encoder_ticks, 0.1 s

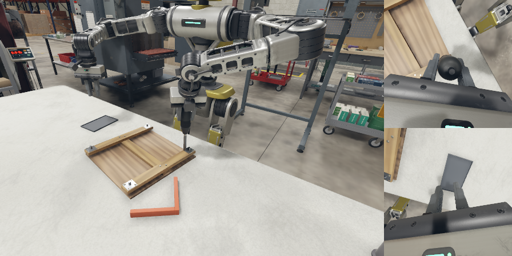R joints 66 65 -77 107 78 -85 6, 409 -311 172, 0 0 -100, 58 -82 0, 24. L joints 85 50 -104 110 106 -69 -81, 341 143 174, -30 -29 -91, -71 71 0, 36. Torso joints 472. Base. Camera 857 522 481, -73 -49 -48, -58 82 4
2801,2791,1172,3267,2935,1083,2118,24,3016,2620,866,3303,3253,1261,1125,36,472,0,0,2048

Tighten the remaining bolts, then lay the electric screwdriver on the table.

2802,2790,1172,3266,2936,1083,2118,24,3010,2619,863,3301,3248,1266,1123,25,471,0,0,2048
